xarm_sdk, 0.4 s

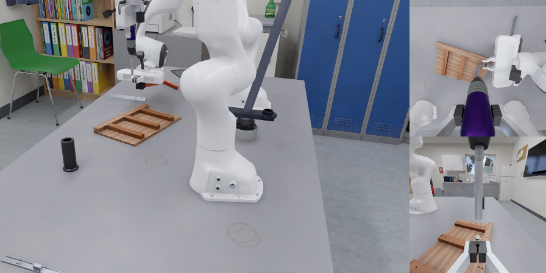R 478 -102 146, 0 100 4, 100 0 0, 2. L 479 -73 343, -1 0 -100, 0 -100 0, 35. Camera -71 1325 632, 15 -89 -44, -98 -19 5
right.set_servo_cartesian([478.2, -101.9, 145.7, 3.6, -87.5, -93.4])
right.set_gripper_position(23)
left.set_servo_cartesian([479.0, -72.6, 342.9, -179.7, 0.7, 0.0])
left.set_gripper_position(375)

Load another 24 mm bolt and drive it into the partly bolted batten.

right.set_servo_cartesian([478.2, -83.0, 145.6, 0.0, -87.4, -90.1])
right.set_gripper_position(39)
left.set_servo_cartesian([479.0, -72.6, 343.7, -179.7, 0.7, 0.0])
left.set_gripper_position(3)
